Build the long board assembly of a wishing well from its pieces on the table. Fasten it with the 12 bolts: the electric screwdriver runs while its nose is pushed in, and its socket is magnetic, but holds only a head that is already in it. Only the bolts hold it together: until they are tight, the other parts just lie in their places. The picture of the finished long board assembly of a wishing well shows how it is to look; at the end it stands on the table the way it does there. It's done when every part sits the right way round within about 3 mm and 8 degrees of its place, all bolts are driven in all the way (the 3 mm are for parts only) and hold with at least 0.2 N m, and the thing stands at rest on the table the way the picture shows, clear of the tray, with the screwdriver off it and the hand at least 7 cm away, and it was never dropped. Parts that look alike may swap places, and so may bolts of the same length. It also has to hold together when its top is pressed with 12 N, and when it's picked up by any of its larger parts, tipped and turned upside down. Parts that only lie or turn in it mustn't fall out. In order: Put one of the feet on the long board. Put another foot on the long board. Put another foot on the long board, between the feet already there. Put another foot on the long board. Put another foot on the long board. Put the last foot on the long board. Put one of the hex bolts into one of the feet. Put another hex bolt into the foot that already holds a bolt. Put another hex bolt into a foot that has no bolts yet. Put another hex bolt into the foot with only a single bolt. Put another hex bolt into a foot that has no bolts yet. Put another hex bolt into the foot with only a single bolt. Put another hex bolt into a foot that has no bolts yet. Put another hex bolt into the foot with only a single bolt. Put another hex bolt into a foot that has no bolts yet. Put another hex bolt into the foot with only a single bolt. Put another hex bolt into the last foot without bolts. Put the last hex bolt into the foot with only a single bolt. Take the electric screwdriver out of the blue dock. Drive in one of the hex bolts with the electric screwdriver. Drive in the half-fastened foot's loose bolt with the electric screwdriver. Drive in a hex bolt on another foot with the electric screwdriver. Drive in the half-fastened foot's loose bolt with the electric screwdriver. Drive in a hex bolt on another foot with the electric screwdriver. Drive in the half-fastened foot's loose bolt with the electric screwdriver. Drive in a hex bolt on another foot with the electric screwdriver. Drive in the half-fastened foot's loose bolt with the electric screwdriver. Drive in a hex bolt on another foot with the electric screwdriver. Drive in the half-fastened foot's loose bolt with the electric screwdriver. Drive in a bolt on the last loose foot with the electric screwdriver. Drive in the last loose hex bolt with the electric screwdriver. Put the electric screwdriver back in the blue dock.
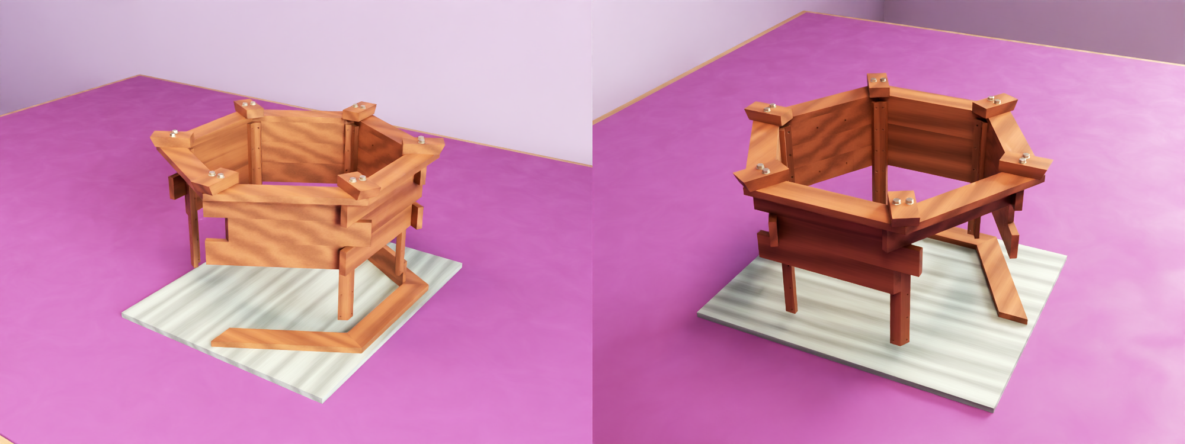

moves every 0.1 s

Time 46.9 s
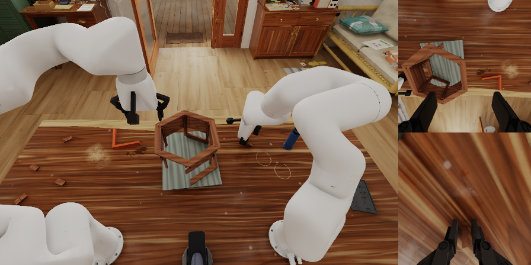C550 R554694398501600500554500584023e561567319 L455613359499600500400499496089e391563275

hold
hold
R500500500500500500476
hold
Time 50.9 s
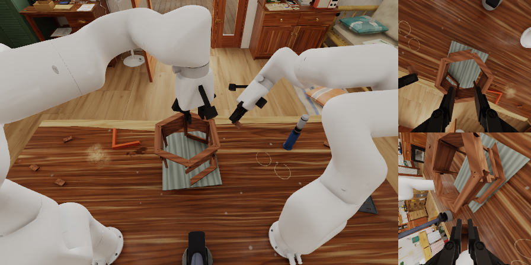C550 R532640386440567456546574550010e573563313 L494606356499600499411499455036e416559286

R466476483487505515500
R463478481486505515500
R464478480486505515500
R463481479487505515500
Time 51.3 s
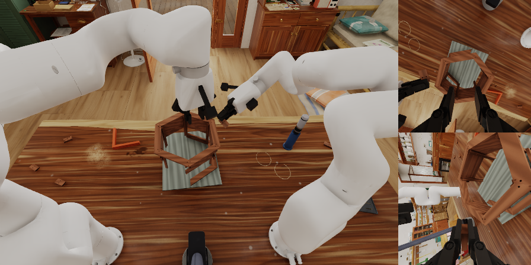C550 R518631378425544451532589532010e573563312 L495606356499600499411499455036e416559286

R462482479487505515500
R461485480487505515500
R461486480486505515500
R462486481487505515500
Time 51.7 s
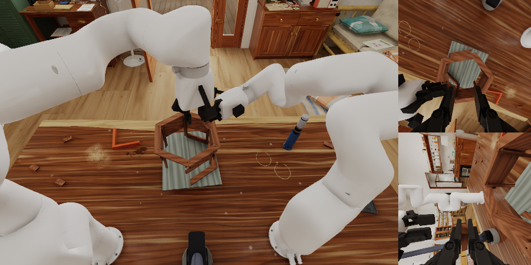C550 R502625370415519450515598513010e572562310 L495606356500600499411499455036e416559286

R466485482488505514500
R473483485490504512500
R484483490493503508500
R493486496497502504500
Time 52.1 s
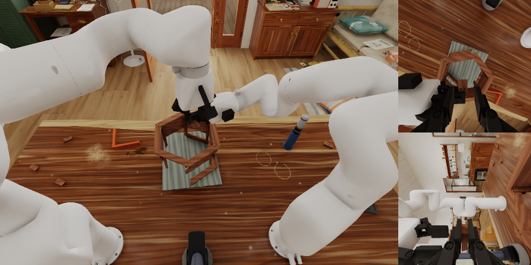C550 R493618365412501453501600500010e572562308 L495606356500600499411499455036e416559286

R497491498
hold
hold
hold
R500500500
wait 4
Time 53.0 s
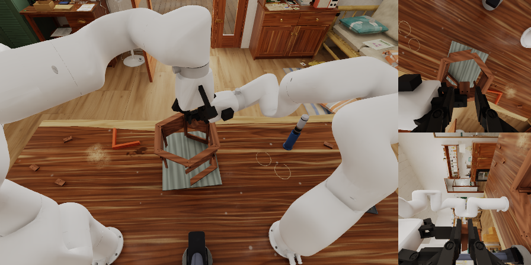C550 R492616365411500453500600500010e573561307 L495606356499600499411499455036e416559286

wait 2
L500501500
L500503500
L500506500
L499511501
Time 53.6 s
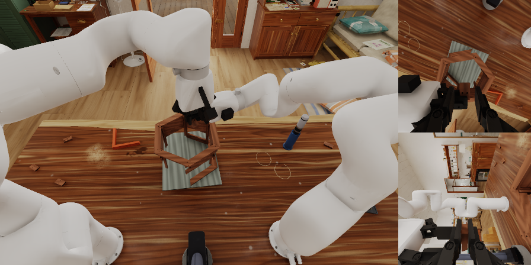C550 R492616365411500453500600500010e573561307 L495608356500600499411499455036e415559286

L499515500501499500500
L500515500
L500511499500500500500
L499508500
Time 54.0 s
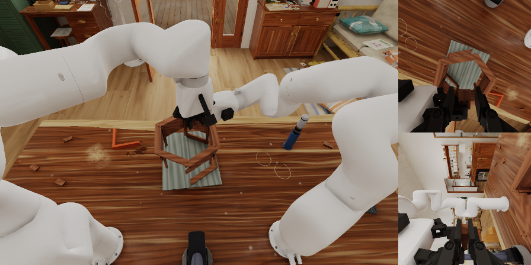C550 R492616365411500453500600500010e573561307 L494613356499600499411499454036e415559286

hold
L500501500
L500500500500500500464
hold
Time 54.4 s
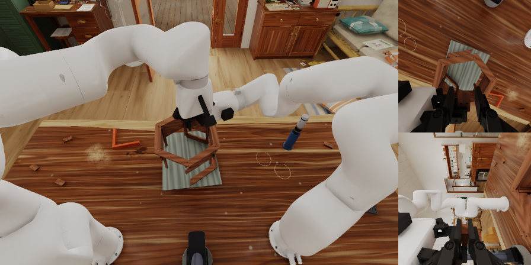C550 R492616365411500453500600500010e573561307 L494614356499600499411499454036e414559286

hold
hold
hold
hold
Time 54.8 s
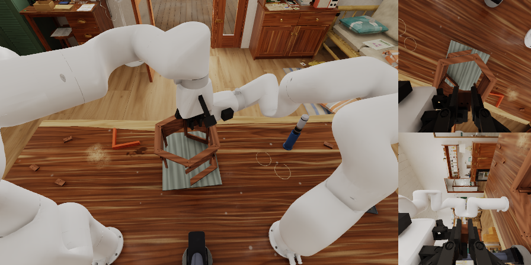C550 R492616365411500453500600500010e573561307 L494614356499600499411499454021e415559286

hold
L500500500
hold
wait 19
R501500500500500500514
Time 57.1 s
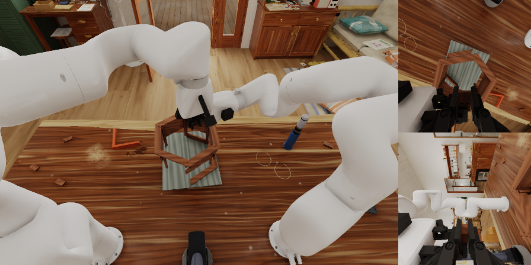C550 R492616365411500454500600500010e573561307 L494614356499600499411499454021e415559286

hold
hold
hold
R500500500
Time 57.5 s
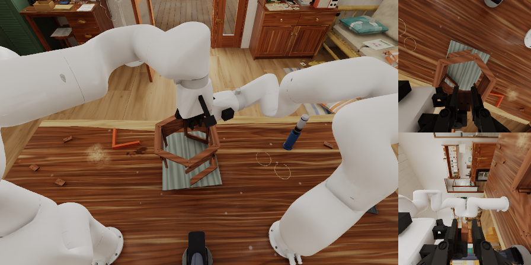C550 R493616365411500454500600500024e573561307 L494614356499600499411499454021e415559286

R503500502
R508500504
R516500508
R524499511500500499500 L500501500
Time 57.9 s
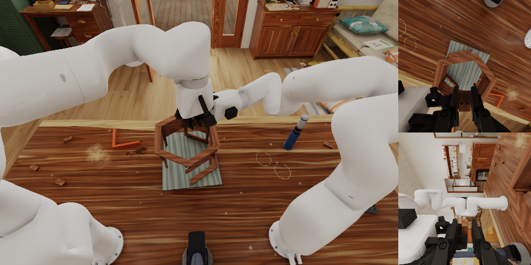C550 R497616367411500454500600500024e573561308 L494614356499600499411499454021e415559286

R536499514503499496500 L499505498500501500500
R547498515507497493500 L498510496500503500500
R554498515509496490500 L496520490500507500500
R554500513509496489512 L493528485500509500500
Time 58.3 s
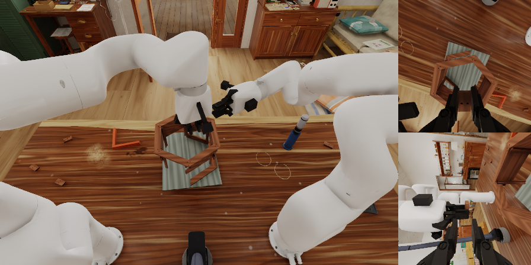C550 R516616373414514452511599509024e576562309 L493620353499600499408499460021e413559285

R555502512509496490500 L491537480501511499500
R558503511509496490500 L490542478501513499500
R557503510508496489500e501503509 L492544478500514500500e482502495
R557503510509496489500 L493544479500514500500
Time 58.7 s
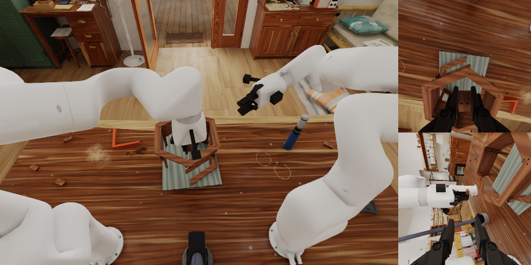C550 R539617377419532451524595522036e578562311 L490637344499600499403499478021e406559281

R556505509509496489500 L495540486500511500500
R557508509509496489500 L497533492500509499500
R558508510509496489500 L498522497500505500500
R556508509508496490500 L499511500
